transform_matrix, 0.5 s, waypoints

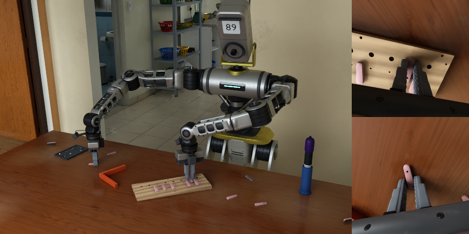R 397 -562 12, 0 0 -100, -82 -57 0, 15. L 378 -87 28, 0 -1 -100, -68 73 0, 12. Base. Camera 1764 563 829, -84 -43 -33, -45 89 -2
right matrix: 0.572 -0.820 0.000 0.397 -0.820 -0.572 -0.001 -0.562 0.001 0.000 -1.000 0.012; gripper: 0.015
left matrix: -0.729 -0.684 0.000 0.378 -0.684 0.729 -0.006 -0.087 0.005 -0.004 -1.000 0.028; gripper: 0.012
base: 0.000 0.000 0.000

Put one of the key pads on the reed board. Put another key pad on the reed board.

right matrix: 0.572 -0.820 0.000 0.397 -0.820 -0.572 0.000 -0.562 0.000 0.000 -1.000 0.011; gripper: 0.010
left matrix: -0.729 -0.684 -0.001 0.378 -0.684 0.729 -0.006 -0.087 0.005 -0.004 -1.000 0.027; gripper: 0.027
